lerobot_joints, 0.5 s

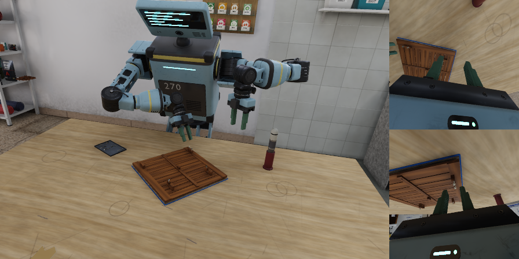R joints 91 8 -106 129 -153 81 -105, 289 90 84, 37 44 -82, -78 63 -2, 28. L joints 136 72 -106 123 -82 90 -170, 401 339 244, 1 0 -100, 65 76 0, 50. Torso joints 431. Base. Camera 1386 384 646, -89 -21 -41, -25 97 4
{"right_j1.pos": 91.4, "right_j2.pos": 8.1, "right_j3.pos": -106.1, "right_j4.pos": 129.0, "right_j5.pos": -153.4, "right_j6.pos": 81.0, "right_j7.pos": -104.9, "right_grip.pos": 25, "left_j1.pos": 135.9, "left_j2.pos": 71.6, "left_j3.pos": -106.1, "left_j4.pos": 123.1, "left_j5.pos": -81.8, "left_j6.pos": 89.9, "left_j7.pos": -169.9, "left_grip.pos": 45, "t1.pos": 430.6, "forward.pos": 0.0, "left.pos": 0.0, "turn_left.pos": 0.0}

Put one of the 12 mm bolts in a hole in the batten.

{"right_j1.pos": 92.3, "right_j2.pos": 9.7, "right_j3.pos": -104.4, "right_j4.pos": 130.7, "right_j5.pos": -150.9, "right_j6.pos": 80.7, "right_j7.pos": -104.8, "right_grip.pos": 25, "left_j1.pos": 135.9, "left_j2.pos": 71.5, "left_j3.pos": -106.1, "left_j4.pos": 123.1, "left_j5.pos": -81.8, "left_j6.pos": 89.9, "left_j7.pos": -169.8, "left_grip.pos": 45, "t1.pos": 430.6, "forward.pos": -0.2, "left.pos": 0.2, "turn_left.pos": 0.0}
